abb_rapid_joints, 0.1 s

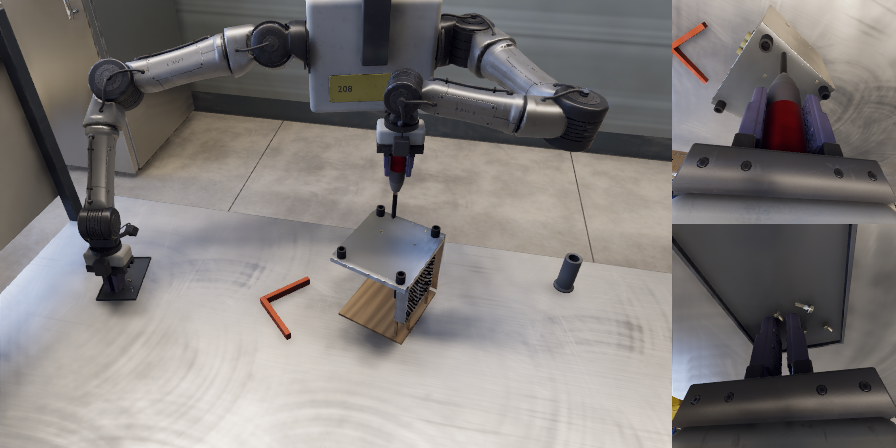R joints 28 82 -71 81 88 -39 7, 342 -646 18, 14 -2 -99, 14 99 0, 10. L joints 86 22 -83 128 91 -97 100, 342 29 327, 0 0 -100, 10 99 0, 34. Torso joints 381. Base. Camera 1281 -154 960, -77 4 -64, 6 100 -1
T_ROB_R: MoveAbsJ [27.7,82.4,-71.3,81.4,87.5,-38.6,6.8], vmax, fine, tool0;
T_ROB_R: g_MoveTo 9.6;
T_ROB_L: MoveAbsJ [86.4,22.3,-82.6,127.8,90.8,-96.6,99.7], vmax, fine, tool0;
T_ROB_L: g_MoveTo 33.7;
Set_torso [381.4];
Set_base [0.0,0.0,0.0];

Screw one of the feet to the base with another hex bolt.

T_ROB_R: MoveAbsJ [27.7,82.4,-71.4,81.4,87.4,-38.4,6.9], vmax, fine, tool0;
T_ROB_R: g_MoveTo 9.8;
T_ROB_L: MoveAbsJ [86.2,22.4,-82.9,128.0,90.1,-96.3,99.7], vmax, fine, tool0;
T_ROB_L: g_MoveTo 0.0;
